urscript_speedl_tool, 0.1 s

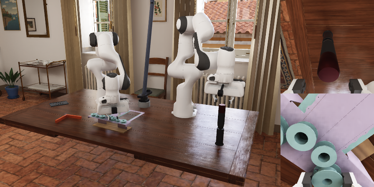R -178 583 1530, 0 100 0, 96 0 27, 40. L 443 412 1318, 0 100 0, -88 0 47, 62. Camera 669, 0 27 96, 100 1 0

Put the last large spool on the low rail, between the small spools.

speedl(in_tool([0.001, 0.000, 0.009, 0.00, 0.00, 0.00]), a=5) # right
rq_move(141) # right
speedl(in_tool([0.000, 0.000, 0.000, 0.00, 0.00, 0.00]), a=5) # left
rq_move(58) # left
